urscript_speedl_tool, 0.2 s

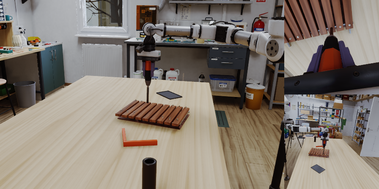R 36 298 1340, 0 100 -1, -93 0 38, 31. Base. Camera 494, 0 29 96, 100 -1 0

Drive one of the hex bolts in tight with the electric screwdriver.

speedl(in_tool([0.000, 0.000, 0.000, 0.00, 0.00, 0.00]), a=5)
rq_move(255)
set_base([0.000, 0.000, 0.00])
